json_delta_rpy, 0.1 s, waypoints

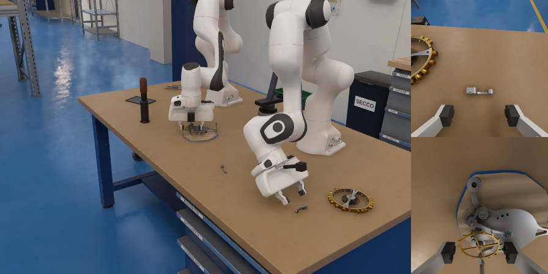R 449 -18 47, -1 0 -100, -84 54 1, 66. L 467 636 39, -8 74 -67, 99 10 0, 70. Camera 1313 1358 713, -52 -76 -40, -83 56 2

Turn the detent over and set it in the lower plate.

{"right": {"position": {"x": 0.2, "y": 0.3, "z": 8.5}, "rotation": {"roll": 0.0, "pitch": 0.0, "yaw": -0.1}}, "left": {"position": {"x": -0.1, "y": 0.1, "z": 0.3}, "rotation": {"roll": -0.5, "pitch": 0.0, "yaw": -0.2}}}
